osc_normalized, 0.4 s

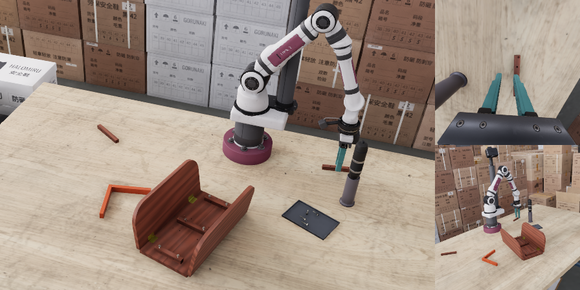R 28 314 41, 1 -1 -100, -100 -8 -1, 26. Camera 1606 226 1195, -79 -16 -59, -25 97 7

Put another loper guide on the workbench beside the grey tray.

[-0.124, 0.015, 0.017, -0.002, 0.005, 0.133, 0.35]
